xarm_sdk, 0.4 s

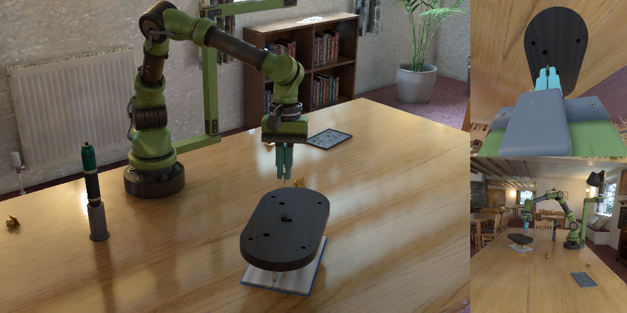R 445 94 184, 9 -7 -99, 71 70 1, 6. Camera 1268 -612 718, -74 52 -42, 58 81 -2
arm.set_servo_cartesian([444.8, 93.7, 184.5, 179.5, 6.4, 134.7])
arm.set_gripper_position(54)

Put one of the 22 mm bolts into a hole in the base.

arm.set_servo_cartesian([446.6, 85.0, 145.2, 179.1, -9.5, 136.4])
arm.set_gripper_position(0)
